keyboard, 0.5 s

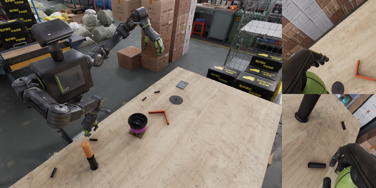R -324 841 618, -1 100 0, -52 0 -85, 13, tips 17 27 106, 17 67 108, 6 43 74, -10 40 66, -21 39 60. L 64 416 921, 0 100 0, -74 0 67, 96, tips 15 12 123, 21 -106 124, 4 -106 125, -13 -107 122, -28 -104 102. Base. Camera 884, -1 64 77, 100 1 0

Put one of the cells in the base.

R> d2 f16 s13 q15 x1
